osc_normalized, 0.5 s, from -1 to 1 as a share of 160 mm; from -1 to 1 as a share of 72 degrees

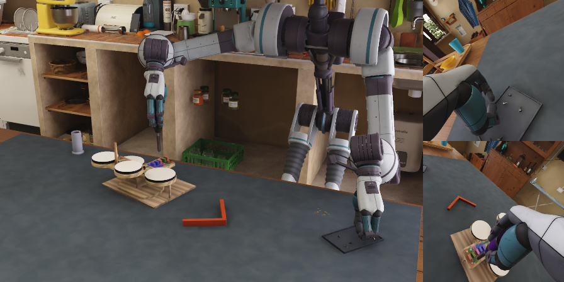R 632 -408 982, -1 2 -100, 94 34 0, 25, tips 22 36 153, 33 79 154, 9 83 154. L 753 330 789, 4 -2 -100, -88 -47 -3, 0, tips 24 -45 133, 27 -72 135, 8 -54 93. Base. Camera 2017 472 1547, -84 -41 -37, -44 90 0

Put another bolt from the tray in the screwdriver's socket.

[-0.006, 0.005, -0.006, 0.004, 0.000, 0.003, 0.84, 0.000, 0.000, 0.000, 0.000, 0.000, 0.000, 0.000, 0.000, 0.000, 0.000, 0.000, 0.000, 0.000, 0.000, 0.000, 1.00, 0.000, 0.000, 0.000, 0.000, 0.000, 0.000, 0.000, 0.000, 0.000, 0.000, 0.000, 0.000]
